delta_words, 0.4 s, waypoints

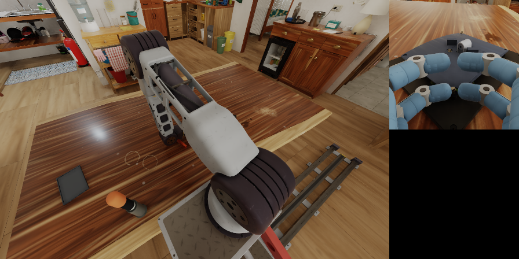R 76 561 530, 84 14 52, 54 -7 -84, 6, tips 18 -11 131, 18 11 131, -18 11 131, -18 -11 131. Base. Head -34 50. Camera 1367, 0 77 64, 100 0 0

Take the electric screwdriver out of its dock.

R up 8 tipaway 0t500501500i500499500m500500500r500500500 B500500500 E503500
